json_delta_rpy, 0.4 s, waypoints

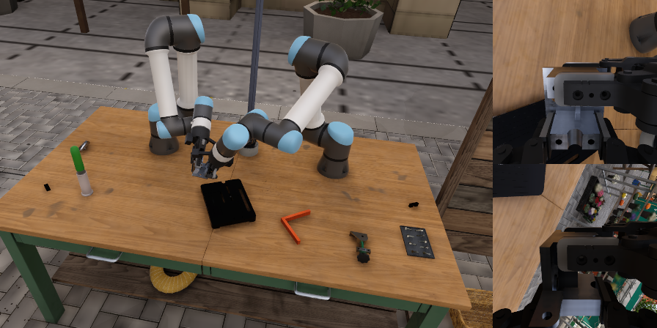R 442 -129 215, 88 12 -47, 37 45 81, 40. L 442 -80 204, -37 -44 -82, -88 -12 47, 39. Camera 1505 226 1048, -79 -12 -60, -18 98 3

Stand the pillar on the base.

{"right": {"position": {"x": 0.0, "y": -0.1, "z": 0.0}, "rotation": {"roll": 0.4, "pitch": 0.3, "yaw": 0.0}, "grip": 0.63}, "left": {"position": {"x": 0.0, "y": -0.3, "z": -0.3}, "rotation": {"roll": 0.0, "pitch": 0.0, "yaw": 0.1}, "grip": 0.34}}
